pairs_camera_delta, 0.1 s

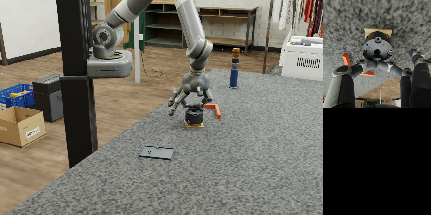R 134 -2 1427, -2 78 63, -100 1 -5, 0, tips 0 -13 158, 30 95 176, 0 9 161, -30 95 176. Base. Camera 1339, 0 -93 -36

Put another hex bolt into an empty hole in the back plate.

position x=+0 y=+2 z=-2 rotation rx=+5.5 ry=+0.0 rz=+0.0 thumb thumb_x=+0 thumb_y=+5 thumb_z=-3 index index_x=+0 index_y=+0 index_z=+0 middle middle_x=+0 middle_y=-7 middle_z=-4 ring ring_x=+0 ring_y=+0 ring_z=+0
